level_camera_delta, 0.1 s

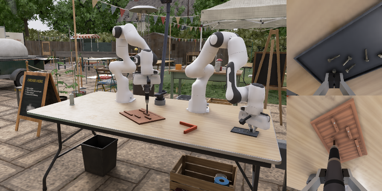R 28 297 1597, 1 100 0, -99 1 -11, 30. L 673 493 1266, 0 100 0, -39 0 92, 2. Camera 511, 0 21 98, 100 0 0

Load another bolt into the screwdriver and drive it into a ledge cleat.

R500504501500500500470 L501489500500500500498
